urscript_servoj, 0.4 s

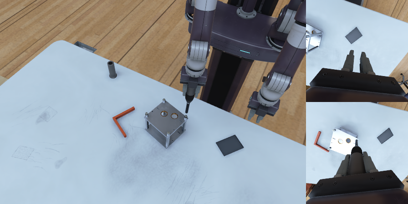R joints -20 21 28 98 0 31 0, 424 -54 1092, 2 1 -100, -34 94 1, 38. L joints 4 11 46 100 0 23 0, 383 211 1050, 0 0 -100, -7 100 0, 22. Torso joints 872. Base. Camera 1017 108 1863, -50 -29 -81, -49 87 0
servoj([-0.3514, 0.3651, 0.4842, 1.7045, 0.0049, 0.5488, -0.0023]) # right
rq_move(153) # right
servoj([0.0660, 0.1905, 0.8017, 1.7429, -0.0060, 0.4031, 0.0061]) # left
rq_move(196) # left
set_torso([0.872])
set_base([0.000, 0.000, 0.0000])

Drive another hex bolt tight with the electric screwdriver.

servoj([-0.3507, 0.3590, 0.4787, 1.7046, 0.0049, 0.5611, -0.0031]) # right
rq_move(255) # right
servoj([0.0662, 0.1897, 0.8026, 1.7442, -0.0058, 0.4013, 0.0058]) # left
set_base([0.000, 0.000, 0.0001])
